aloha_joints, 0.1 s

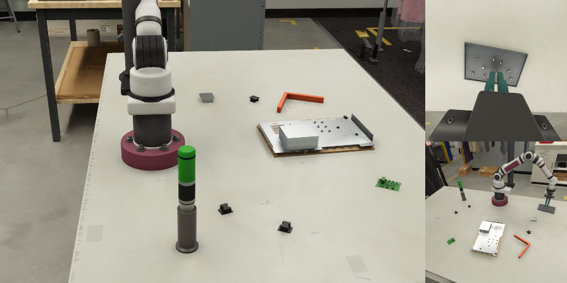R joints -91 49 89 -12 49 81, -11 455 794, -1 -1 -100, -7 -100 1, 6. Camera 1 -1324 1496, 11 88 -47, 99 -11 2
[-1.589, 0.854, 1.549, -0.211, 0.862, 1.419, 0.08]

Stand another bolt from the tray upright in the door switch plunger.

[-1.502, 0.794, 1.625, -0.147, 0.888, 1.292, 0.05]
